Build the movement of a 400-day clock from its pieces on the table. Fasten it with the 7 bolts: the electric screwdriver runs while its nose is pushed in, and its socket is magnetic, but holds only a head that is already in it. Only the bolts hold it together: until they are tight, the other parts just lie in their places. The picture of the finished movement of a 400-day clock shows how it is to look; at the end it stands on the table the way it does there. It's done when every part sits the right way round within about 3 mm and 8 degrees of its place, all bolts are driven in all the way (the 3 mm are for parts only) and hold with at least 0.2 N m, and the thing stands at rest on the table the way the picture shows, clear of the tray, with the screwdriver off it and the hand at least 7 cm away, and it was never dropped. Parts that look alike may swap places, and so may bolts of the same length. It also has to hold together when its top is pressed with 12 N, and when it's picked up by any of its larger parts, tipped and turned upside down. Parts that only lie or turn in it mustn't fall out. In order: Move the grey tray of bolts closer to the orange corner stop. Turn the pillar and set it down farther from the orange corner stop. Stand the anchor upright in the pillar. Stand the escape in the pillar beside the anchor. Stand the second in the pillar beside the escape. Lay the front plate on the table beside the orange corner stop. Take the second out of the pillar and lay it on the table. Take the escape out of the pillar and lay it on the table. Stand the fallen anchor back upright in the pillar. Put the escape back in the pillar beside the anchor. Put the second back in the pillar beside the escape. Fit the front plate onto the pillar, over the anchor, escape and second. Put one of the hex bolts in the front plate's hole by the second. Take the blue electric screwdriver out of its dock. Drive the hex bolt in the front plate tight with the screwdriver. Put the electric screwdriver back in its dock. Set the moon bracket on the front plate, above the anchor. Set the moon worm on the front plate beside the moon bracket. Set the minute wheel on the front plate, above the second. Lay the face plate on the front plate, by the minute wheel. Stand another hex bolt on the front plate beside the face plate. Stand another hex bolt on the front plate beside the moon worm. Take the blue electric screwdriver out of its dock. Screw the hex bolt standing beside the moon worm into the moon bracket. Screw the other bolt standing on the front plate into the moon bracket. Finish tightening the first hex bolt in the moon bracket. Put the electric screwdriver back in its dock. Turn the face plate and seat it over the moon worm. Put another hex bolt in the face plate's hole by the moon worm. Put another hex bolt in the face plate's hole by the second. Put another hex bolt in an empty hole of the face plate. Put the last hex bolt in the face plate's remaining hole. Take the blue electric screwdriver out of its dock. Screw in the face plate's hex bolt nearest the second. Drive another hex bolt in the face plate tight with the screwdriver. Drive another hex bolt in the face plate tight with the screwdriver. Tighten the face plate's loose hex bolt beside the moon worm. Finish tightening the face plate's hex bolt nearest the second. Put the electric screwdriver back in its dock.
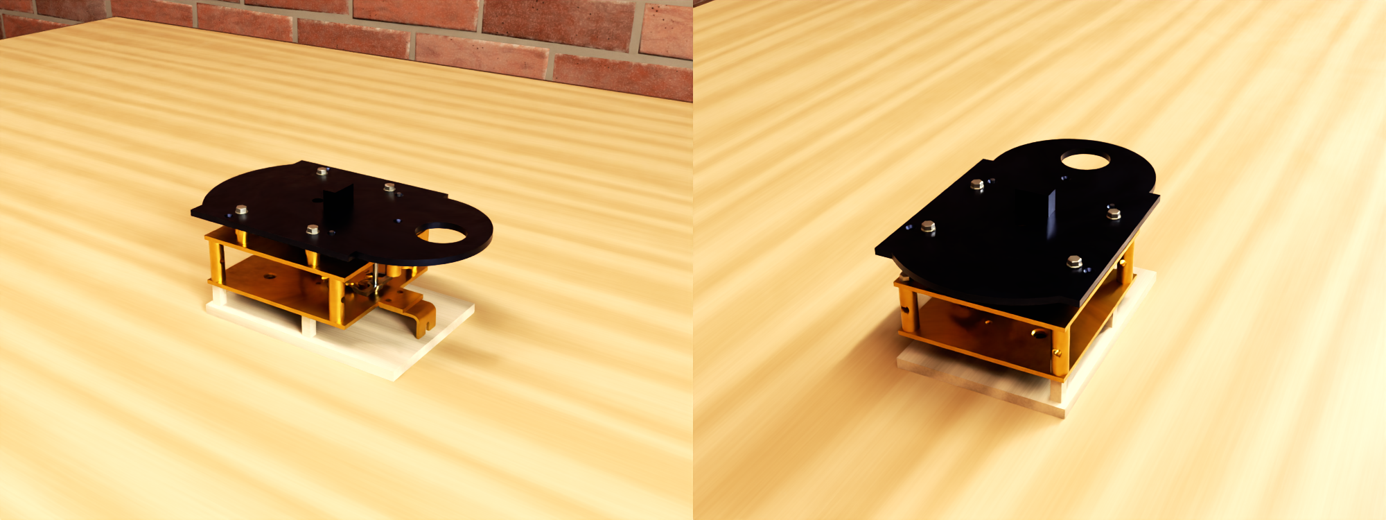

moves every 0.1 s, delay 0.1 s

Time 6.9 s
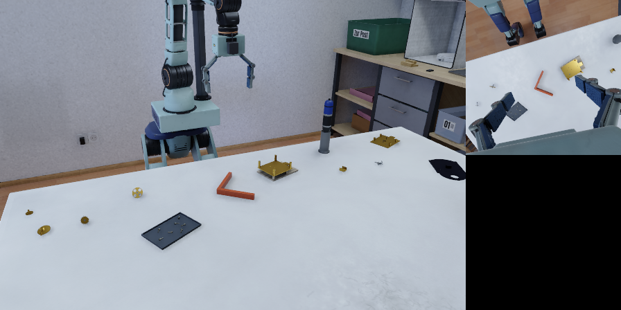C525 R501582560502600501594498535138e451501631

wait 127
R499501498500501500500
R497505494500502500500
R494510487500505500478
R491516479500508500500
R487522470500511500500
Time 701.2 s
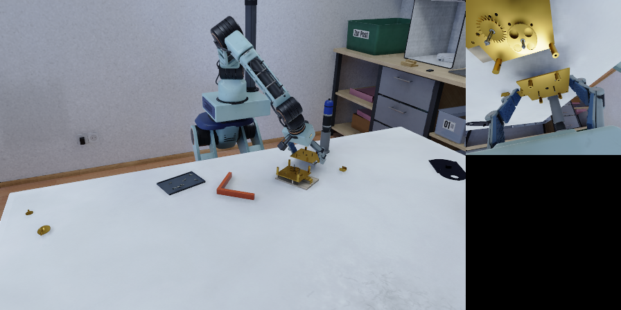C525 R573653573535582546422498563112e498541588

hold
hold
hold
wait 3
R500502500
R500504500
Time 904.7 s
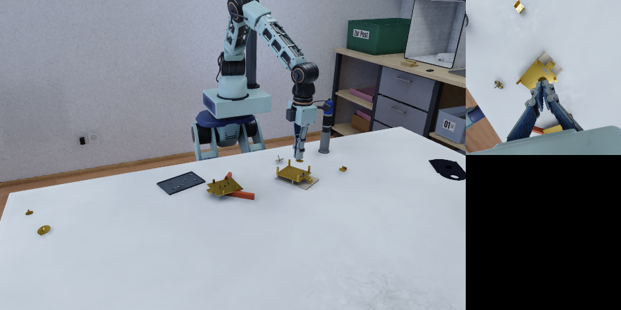C525 R561636543500600499532499405002e513520600

R500520501
R500522501499499499500
R500518501
R500512501
R500506501
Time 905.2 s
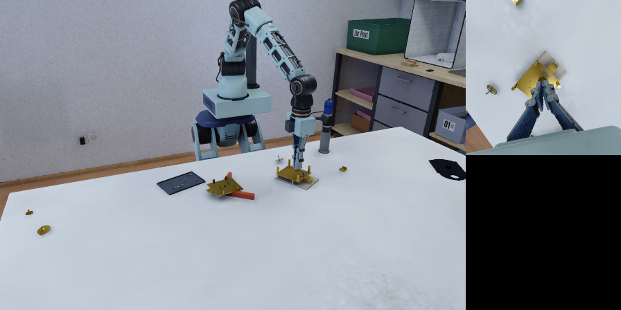C525 R561646543501600498533498405002e514524597

R500502501
hold
hold
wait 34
R500498500
R500495500
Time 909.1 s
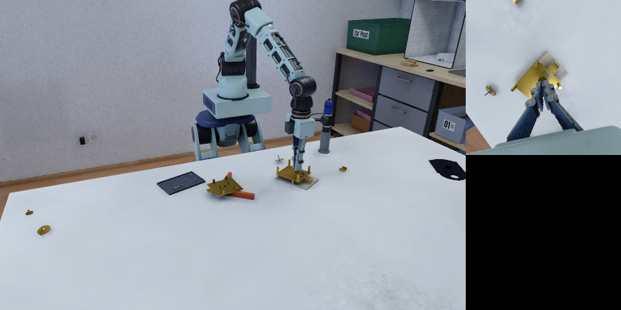C525 R561647544501600498533498405002e515524597

R498488501
R495482501500501499500
R487478502501502497500
R477477504502502494500e470485512
R466481507502503491500
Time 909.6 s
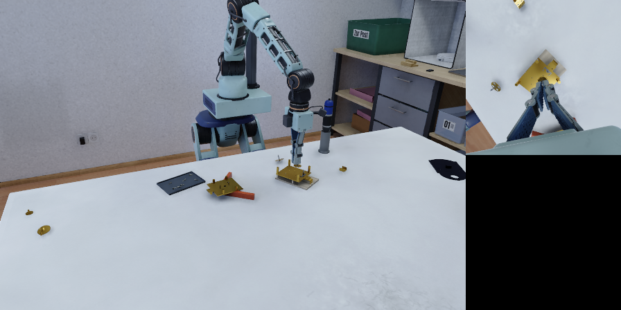C525 R559639544503600498531497405002e511519601

R458486508503504490500
R453496509504504489500
R452507510504504489500
R455517510503505489500e453507503
R459524509503504490500
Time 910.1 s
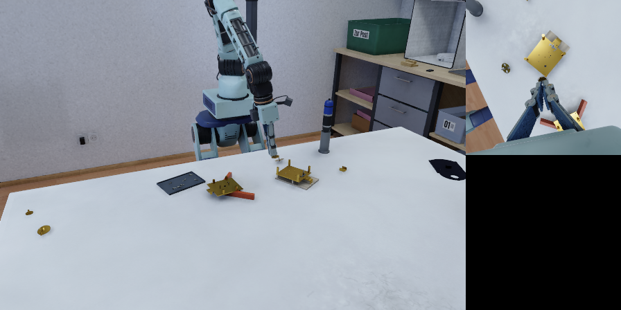C525 R535635548521598502524497403002e489513608

R465529507503503492500
R472532505502503494500
R482527503501502496500
R490522502
R496515500
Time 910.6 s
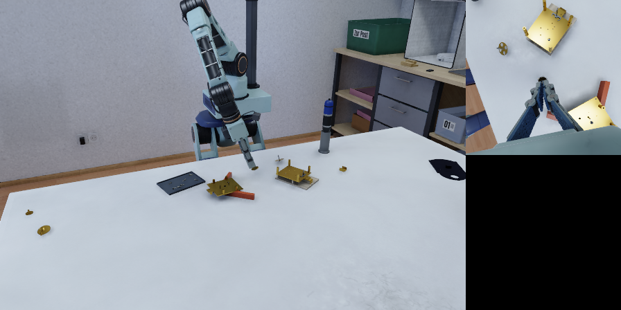C525 R518649552536593504518498402002e469523605

R499508500500500500500
R500503500
R500501500
hold
hold
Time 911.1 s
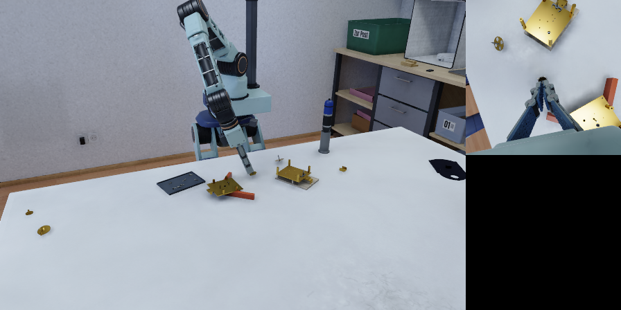C525 R517654552536593504518498402002e468526603

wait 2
R500502500
R500503500
R500504500
R500503500
R500500500
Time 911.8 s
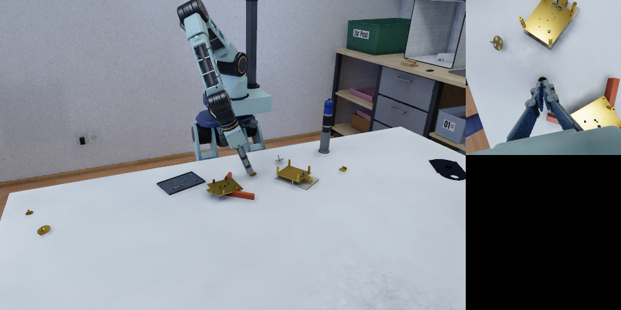C525 R517655552536593504518498402002e468526603

hold
hold
hold
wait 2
R500500500500500500514
R500500500500500500503
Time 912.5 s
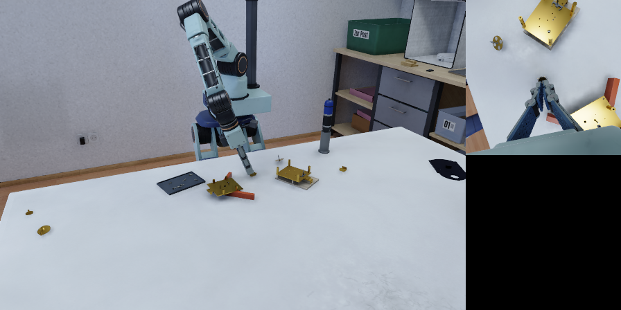C525 R517655552536593504518498402004e468526603

hold
hold
R499500500500500500506
hold
R500500500
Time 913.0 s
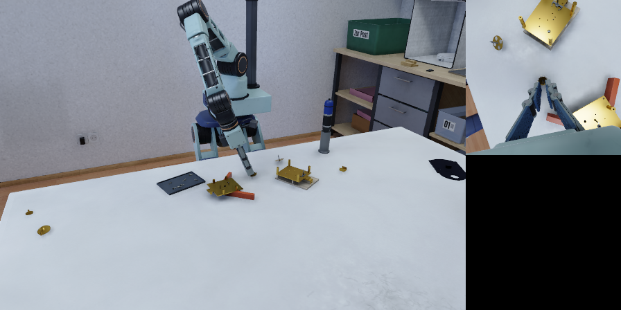C525 R517655552536593504518498402015e468526603

R500499500
R499498500
R498495500
R496490499
R495487499
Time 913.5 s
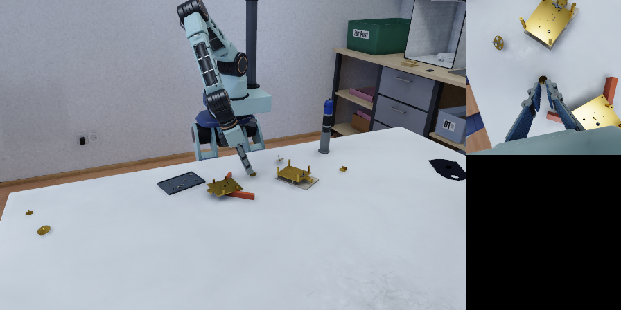C525 R516653552536593504518498402015e468525604

R495486499
R496488499
R497491499
R498495499
hold
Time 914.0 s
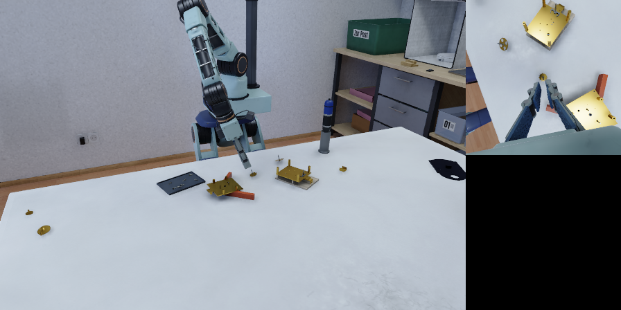C525 R514647551536593504517498402015e468522607

hold
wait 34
R501499500
R504496500500501501500
R508491499501502502503
R516486497501504503500
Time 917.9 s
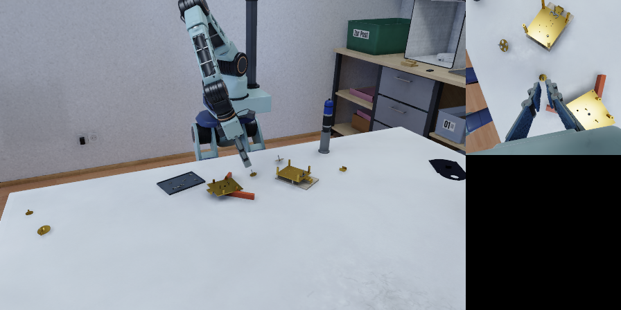C525 R515646551535593504517498401015e469521608

R524482494501507505496
R532479493502509507500
R537480492502510508500
R542483492501511509500e541491498
R545488492501512510500
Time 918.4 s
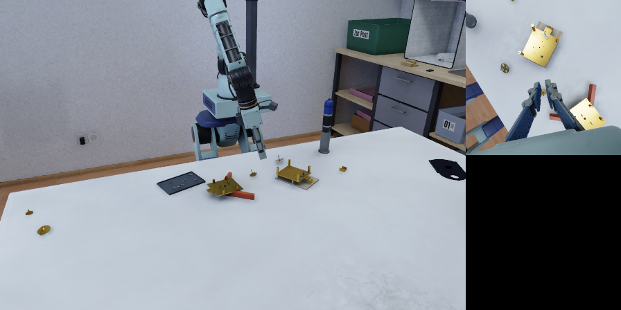C525 R531636548525597502502502400013e485514608

R545494491501513509500
R546499490500513509500
R544505491500512509500
R542510492500512508500
R536514492499510507500
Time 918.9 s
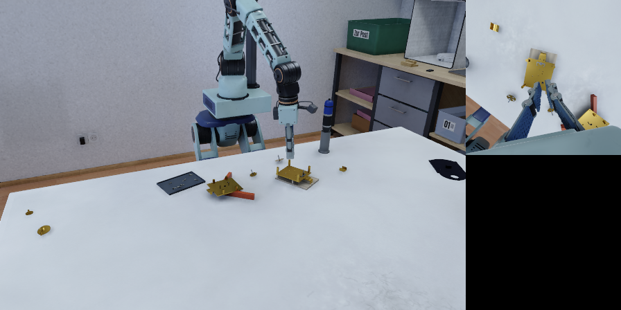C525 R553634543509600500480502402013e509516604

R529515493498508506500
R519512496498506504500
R510507498499503502500
R505503499
hold
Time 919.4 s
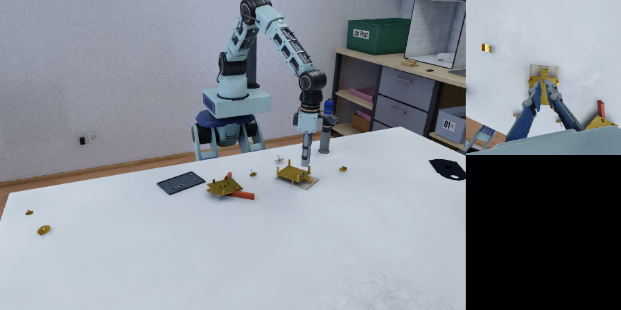C525 R567641540499600499467498406013e524523600

hold
hold
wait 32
R500501500
R500504500e497503497
R500507500
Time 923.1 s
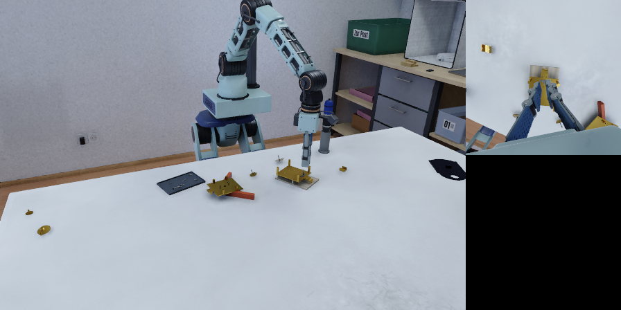C525 R567641540499600498467498406013e524523600

R500510500
R500513500
R500513500
R500510500
R500507500
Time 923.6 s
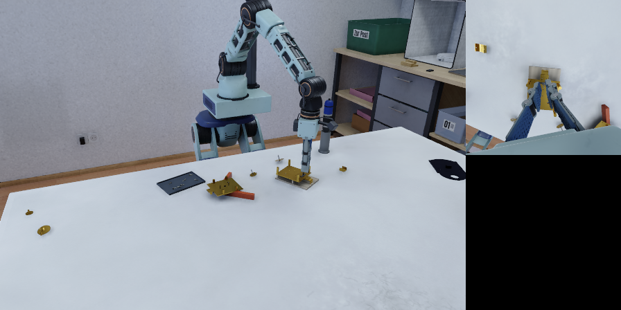C525 R567646540499600498467498406013e524526598

R500505500
hold
hold
hold
hold
R500500500500500500487
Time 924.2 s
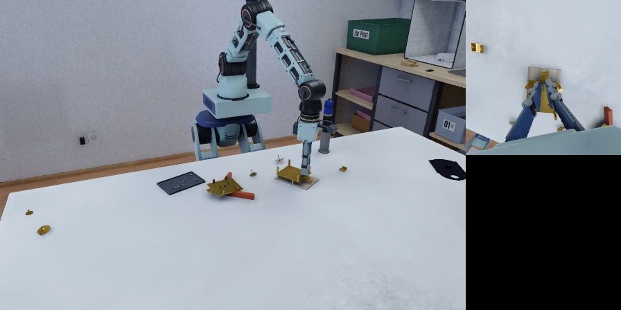C525 R567649540499600498467498406013e525527597

hold
hold
hold
hold
hold
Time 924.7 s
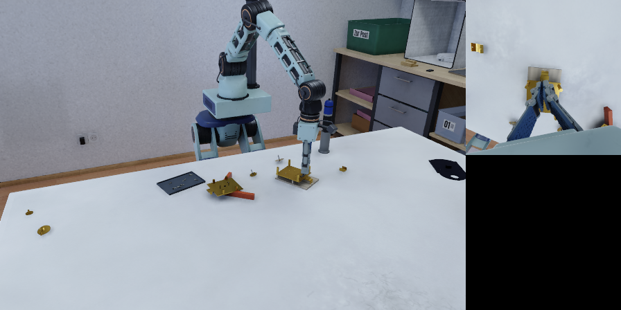C525 R567649540499600498467498406001e525527597

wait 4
R500500500500501500500
R500500500500503500500
R500500500500504500500
R500500500500504500500
R500500500500504500500
R500500500500504500500
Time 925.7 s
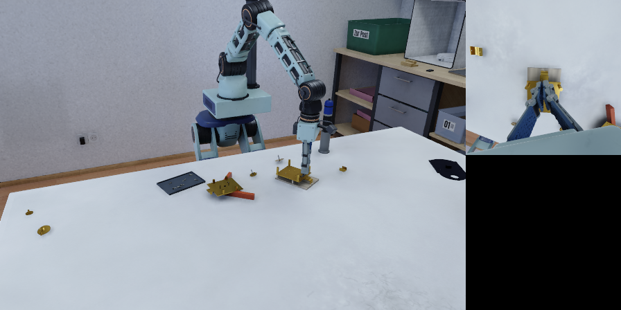C525 R567649540499600498463498407001e525527597

hold
R500500500500501500500
hold
hold
hold
R500500500500500500514
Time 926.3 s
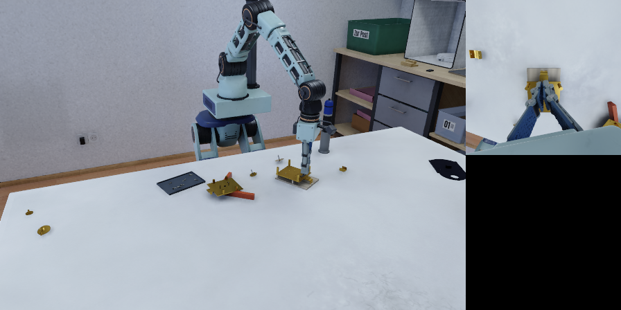C525 R567649540499600498459498409001e526527598

hold
hold
R500500500500500500487
R500500500500500500493
hold
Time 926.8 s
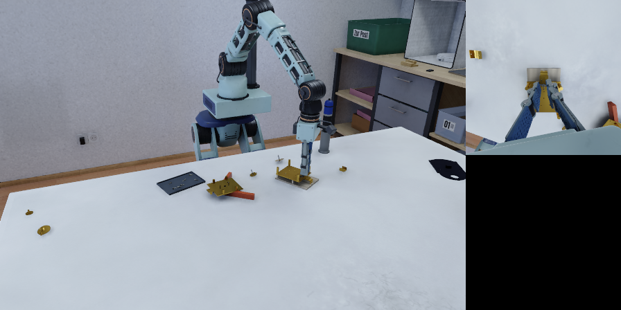C525 R567649540499600498459498409016e526527598

R500499500
R500498499
R500496499
R499491500
R499487501
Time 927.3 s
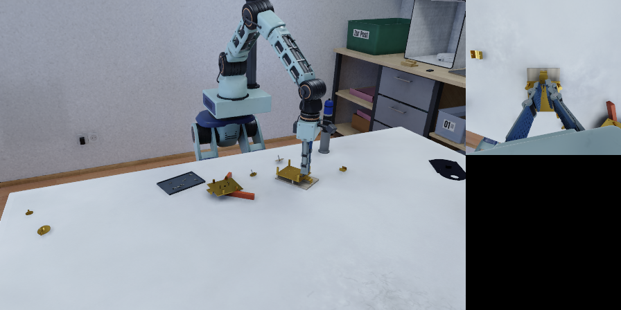C525 R567648540499600498459498409013e526526598

R500485501
R501486500
R500489500
R500492500
hold
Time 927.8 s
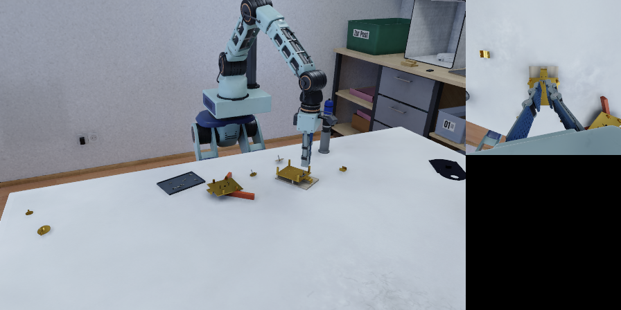C525 R567641540499600498459498409013e524523601

hold
hold
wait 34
R498499500
R494498501500500499500
R488496503501499497505
